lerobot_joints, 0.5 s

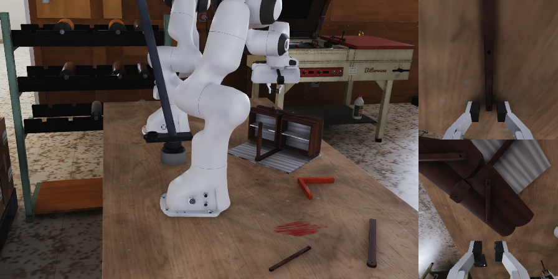R joints 36 19 17 108 -7 53 -25, 451 129 239, 1 1 -100, -99 15 -1, 17. L joints -60 26 -18 145 38 13 -4, 100 788 14, 0 -1 -100, -95 -33 0, 23. Camera -231 -1581 674, 22 91 -34, 98 -22 3
{"right_j1.pos": 35.9, "right_j2.pos": 19.0, "right_j3.pos": 16.8, "right_j4.pos": 108.3, "right_j5.pos": -6.9, "right_j6.pos": 52.8, "right_j7.pos": -25.1, "right_grip.pos": 21, "left_j1.pos": -59.8, "left_j2.pos": 26.4, "left_j3.pos": -17.5, "left_j4.pos": 144.8, "left_j5.pos": 38.4, "left_j6.pos": 12.8, "left_j7.pos": -4.2, "left_grip.pos": 29}

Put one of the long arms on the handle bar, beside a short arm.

{"right_j1.pos": 35.8, "right_j2.pos": 19.0, "right_j3.pos": 16.8, "right_j4.pos": 108.3, "right_j5.pos": -6.9, "right_j6.pos": 52.8, "right_j7.pos": -25.2, "right_grip.pos": 21, "left_j1.pos": -59.8, "left_j2.pos": 26.4, "left_j3.pos": -17.5, "left_j4.pos": 144.8, "left_j5.pos": 38.4, "left_j6.pos": 12.8, "left_j7.pos": -4.2, "left_grip.pos": 0}
